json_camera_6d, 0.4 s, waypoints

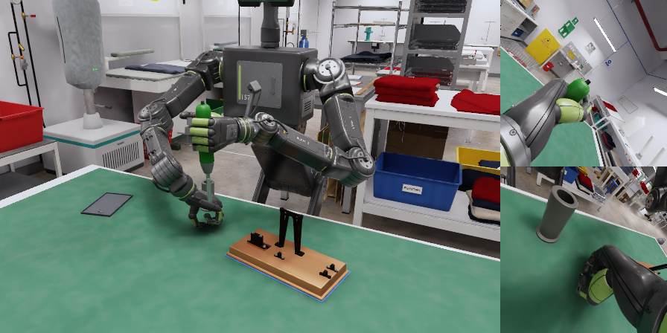R -121 176 1124, 0 94 35, 92 -14 38, 0, tips 17 37 106, 18 57 108, 6 43 75, -10 40 66, -21 39 59. L -161 -94 865, -100 -6 -6, -4 -24 97, 0, tips 35 -63 103, 20 -36 70, 6 -35 69, -9 -31 65, -21 -30 63. Base. Camera 562, 1 -93 -36
{"right": {"position": [-0.121, 0.176, 1.124], "rotation": [-0.402, -0.325, 0.856, 0.916, -0.139, 0.377], "gripper": 0.000, "thumb": [0.017, 0.037, 0.106], "index": [0.018, 0.057, 0.108], "middle": [0.006, 0.043, 0.075], "ring": [-0.010, 0.040, 0.066], "little": [-0.021, 0.039, 0.059]}, "left": {"position": [-0.161, -0.094, 0.865], "rotation": [0.068, -0.970, -0.235, -0.042, -0.238, 0.970], "gripper": 0.000, "thumb": [0.035, -0.063, 0.103], "index": [0.020, -0.036, 0.070], "middle": [0.006, -0.035, 0.069], "ring": [-0.009, -0.031, 0.065], "little": [-0.021, -0.030, 0.063]}, "base": [0.000, 0.000, 0.000]}

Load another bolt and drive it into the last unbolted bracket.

{"right": {"position": [-0.122, 0.175, 1.125], "rotation": [-0.402, -0.326, 0.856, 0.916, -0.138, 0.377], "gripper": 0.000, "thumb": [0.017, 0.039, 0.106], "index": [0.020, 0.051, 0.108], "middle": [0.006, 0.043, 0.075], "ring": [-0.010, 0.040, 0.066], "little": [-0.021, 0.039, 0.059]}, "left": {"position": [-0.161, -0.094, 0.865], "rotation": [0.060, -0.970, -0.234, -0.041, -0.237, 0.971], "gripper": 0.000, "thumb": [0.034, -0.066, 0.101], "index": [0.020, -0.044, 0.055], "middle": [0.005, -0.047, 0.059], "ring": [-0.010, -0.043, 0.053], "little": [-0.021, -0.039, 0.048]}, "base": [0.000, 0.000, 0.000]}
